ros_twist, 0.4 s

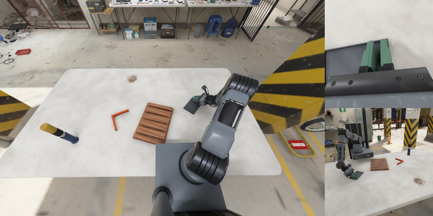R 563 -126 27, 56 62 -55, 74 -67 0, 10. Base. Camera 10 164 733, 55 -2 -83, -3 -100 0

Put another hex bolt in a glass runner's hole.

twist: {linear: {x: 0.000, y: 0.000, z: 0.000}, angular: {x: 0.00, y: 0.00, z: 0.00}}
gripper: {position: 0.000}
cmd_vel: {linear: {x: 0.000, y: 0.000}, angular: {z: 0.000}}
